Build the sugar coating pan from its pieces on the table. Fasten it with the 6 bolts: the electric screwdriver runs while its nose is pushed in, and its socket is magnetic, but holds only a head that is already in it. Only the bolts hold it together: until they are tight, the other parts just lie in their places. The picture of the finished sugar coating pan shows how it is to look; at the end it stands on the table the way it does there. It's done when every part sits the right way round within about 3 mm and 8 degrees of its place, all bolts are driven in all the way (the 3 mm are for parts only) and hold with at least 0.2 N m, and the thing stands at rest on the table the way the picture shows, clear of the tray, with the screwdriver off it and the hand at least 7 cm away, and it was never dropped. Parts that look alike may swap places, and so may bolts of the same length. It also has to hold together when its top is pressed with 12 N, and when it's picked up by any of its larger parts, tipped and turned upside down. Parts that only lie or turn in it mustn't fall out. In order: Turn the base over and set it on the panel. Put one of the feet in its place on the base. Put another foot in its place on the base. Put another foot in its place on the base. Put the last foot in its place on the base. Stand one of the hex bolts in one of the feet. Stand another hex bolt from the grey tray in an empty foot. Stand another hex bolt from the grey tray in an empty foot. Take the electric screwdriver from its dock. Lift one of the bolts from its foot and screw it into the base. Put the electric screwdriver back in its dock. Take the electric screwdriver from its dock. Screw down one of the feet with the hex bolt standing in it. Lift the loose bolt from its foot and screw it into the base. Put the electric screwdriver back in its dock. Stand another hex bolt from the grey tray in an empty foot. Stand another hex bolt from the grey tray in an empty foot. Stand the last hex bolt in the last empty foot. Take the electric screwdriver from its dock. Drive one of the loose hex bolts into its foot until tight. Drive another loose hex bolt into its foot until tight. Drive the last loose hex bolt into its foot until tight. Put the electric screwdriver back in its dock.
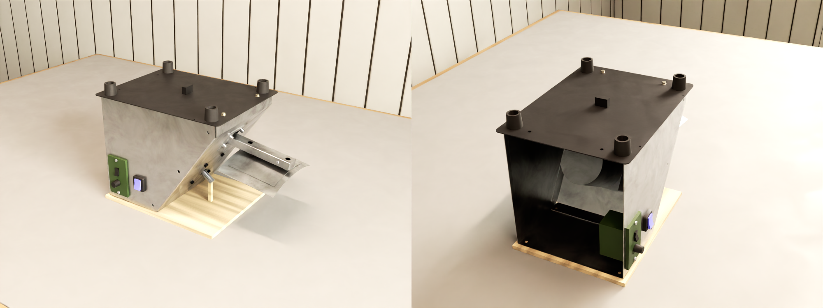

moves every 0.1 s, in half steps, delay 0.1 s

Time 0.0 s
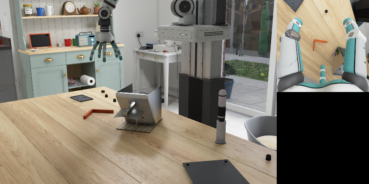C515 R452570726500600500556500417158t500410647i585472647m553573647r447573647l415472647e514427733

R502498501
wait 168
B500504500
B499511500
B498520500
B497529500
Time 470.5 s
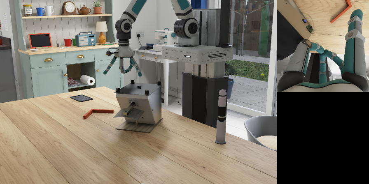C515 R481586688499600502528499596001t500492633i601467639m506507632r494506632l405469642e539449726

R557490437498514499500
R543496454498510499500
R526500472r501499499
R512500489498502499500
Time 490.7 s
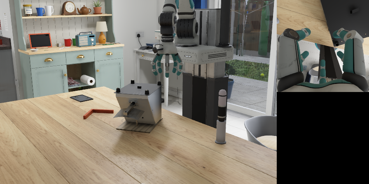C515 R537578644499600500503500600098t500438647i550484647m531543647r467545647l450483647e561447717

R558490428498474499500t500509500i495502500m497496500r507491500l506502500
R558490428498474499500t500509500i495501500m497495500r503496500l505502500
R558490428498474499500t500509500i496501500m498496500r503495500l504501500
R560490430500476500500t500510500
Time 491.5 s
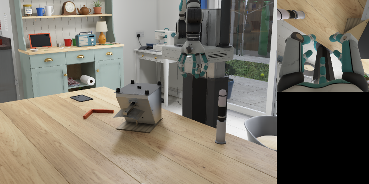C515 R561574614499600500468499595071t500455647i540487646m525534647r475535647l460487647e566453700

R561488428498478499500t500502500i501500500l499500500
R558488428498480499500
R556488429498482499500
R555488431498484499500r500500499
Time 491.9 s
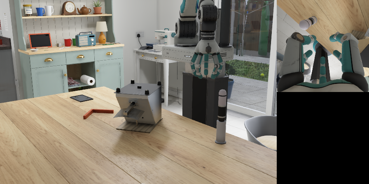C515 R574572598500600501453499588070t500457647i541487646m525535647r475535647l459487647e571460690

R554488435500486500500
R544492450500490500500
R530494467498494499500
R516496484498496499500
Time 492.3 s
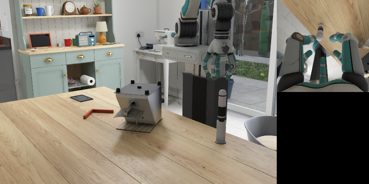C515 R584570585499600501445499583070t500457647i541487646m525535647r475534646l459487647e575469680

R507496493
R504498498
R502498501
R501498503
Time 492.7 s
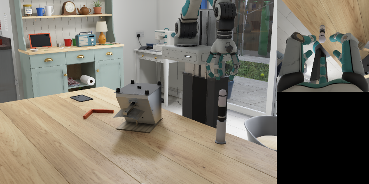C515 R586570583500600501444499583070t500457647i541487646m525535647r475535646l459487647e576471678

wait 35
R501498503
R501514503
R502538504
R504562505
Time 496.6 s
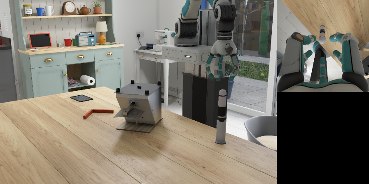C515 R586572583500600501444500583070t500457647i541487646m525535647r475535646l459487647e576472678

R504574505
R502574504
R501570503t500501500m499499500
R501560503t500505500i496501500m497496500r502497500l504501500
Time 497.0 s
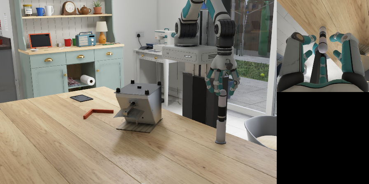C515 R587588583500600501444499583070t500457647i541487646m525535647r475535646l459487647e577477674

R502550504t500506500m497495500r503497500
R502546504t500506500i496501500m497495500r503497500l505502500
R501544503t500504500i496501500m498496500r503497500l505502500
R501540503i496501500r502496500
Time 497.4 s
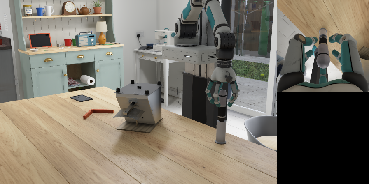C515 R587600583500600501444499583059t500463647i537488646m522530647r477532646l463488647e578482670

R498538503t500504499i496501499m497496498r502497499l504501499
R499528504t500509497i489504496m492489495r507490496l511504496
R499518504t500500499i499501500m499500500r501499500l501500500
R501510503t500497501m502503501
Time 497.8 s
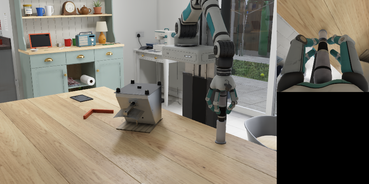C515 R587607583500600501444499583044t500470645i530490644m517523644r482525644l471491645e578486667

R501508503
R501506503i502499501
Rr499501501
hold
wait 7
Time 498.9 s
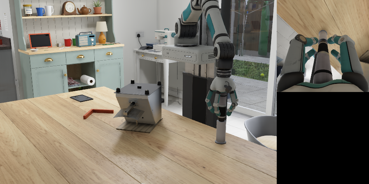C515 R587609583500600500444500583054t500465647i533489646m520528646r479528647l467489646e578487667

hold
Rt500503500i498500501m499499501r502498500l502501501
Rt500505500i496501501m498497501r503496500l504501501
Rt500505500i495501500r503495500l505502500
Rt500505500i494502500m497495500r503495500l506502500
Rt500505500i494502500m496495500r503495500l506502500
Rt500505500i495502500m496495500r504496500l505502500
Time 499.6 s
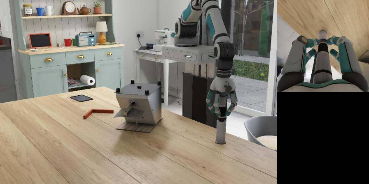C515 R587609583500600500444500583045t500470647i529490647m518525647r482524647l472491647e578487667

Rt500505500i494502500m496495500r504495500l506502500
Rt500505500i494502500m496495500r504495500l506502500
Rt500505500i494502500m496495500r503495500l506502500
Rt500505500i494502499m496495499r501499499l506502499
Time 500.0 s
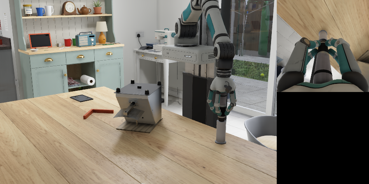C515 R587609583500600500444500583032t500476647i522493647m514520647r486519647l478493647e578487667

Ri498501499m499499499l501500499
Rt500506496i490503494m493491494r507490494l511504494
Rt500513492i480507488m487482487r514481488l521507487
Rt500519488i472509481m482474480r519474481l530510480
Rm482475481
Rl528510481
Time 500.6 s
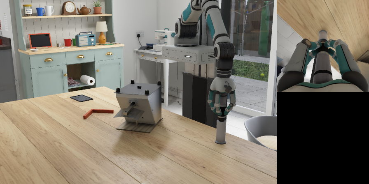C515 R587609583500600500444500583025t500480646i519493646m513517647r487517647l481494647e578487667

Rm482477482
Ri473510482
hold
hold
hold
Rr518477482
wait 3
Rm481477482
hold
hold
R499488502
R498466503
R501436503m481477481
R502408504
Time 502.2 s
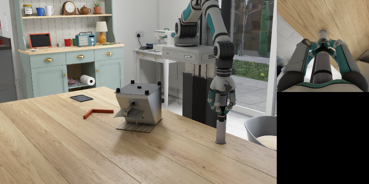C515 R586607583500600501444499583025t500480646i519493646m513517647r487517647l481493647e578486668

R502398501
R500398500
R497416501
R499438502
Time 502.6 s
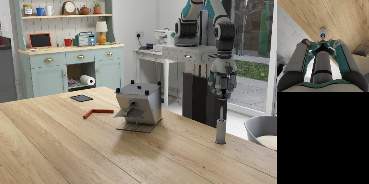C515 R587584583500600500444500583025t500480646i519493646m513517647r487517647l481493647e577475675

R501464503l528511481
R501480503
R501490503
hold
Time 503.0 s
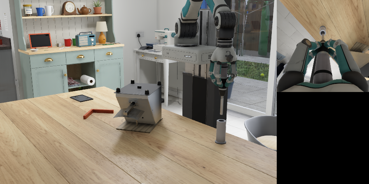C515 R586578583500600500444500583025t500480646i519493646m513517647r487517647l481494647e577474676

hold
hold
hold
hold
hold
hold
hold
Rt500519489
Rr519477482
Rm480478481
hold
hold
hold
hold
Rm480477481
hold
hold
hold
hold
hold
hold
hold
hold
hold
hold
hold
Ri473510482
hold
hold
Rr519477482
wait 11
Rm479478480
hold
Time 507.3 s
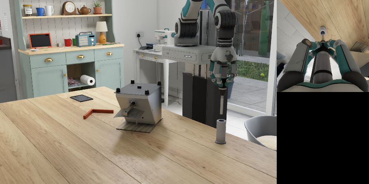C515 R586578583500600501444500583025t500481646i519494646m512517647r487517647l481494647e577474676

Rl528511481
hold
R501484503t500518489
R501464503r520478482
R501440503
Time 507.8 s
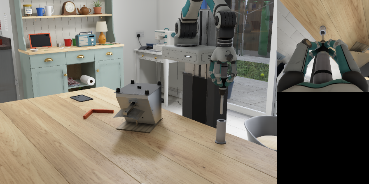C515 R586577583500600501444499583026t500481646i519494646m512518647r487517647l481494647e577473676

R501420503l528512481
R499408504
R499406504i474510482
R501416503
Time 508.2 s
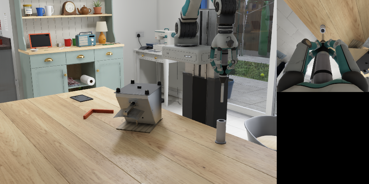C515 R586562583500600500444500583026t500481646i519494646m512518647r487518647l481494647e576469680

R501434503
R501458503
R501480503
hold
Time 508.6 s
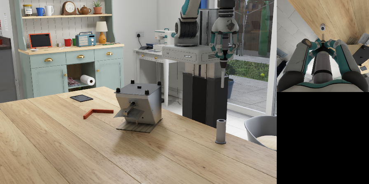C515 R586548583500600500444500583026t500481646i519494646m512518647r487518647l481494647e576466683

hold
hold
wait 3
R501488503
R501474503e502482497
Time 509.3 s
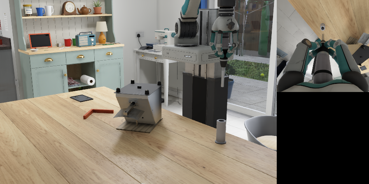C515 R586548583500600501444499583026t500481646i519494646m512518647r487518647l481494647e576466683

R501456503e502460497
R499444504e501448496
R499442504e501444496
R501440503e502440494
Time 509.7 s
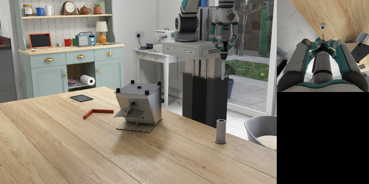C515 R586539583500600500444500583026t500481646i519494646m512518647r487518647l481494647e576459683

R501442503e503440492
R501450503e503444492
R501464503e501456491
R501480503e501474491
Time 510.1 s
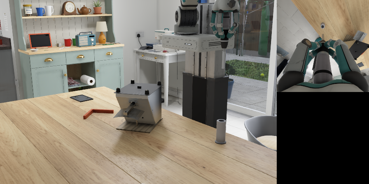C515 R586528583500600500444500583026t500481646i519494646m512518647r487518647l481494647e576449684

hold
hold
hold
Rl528512480
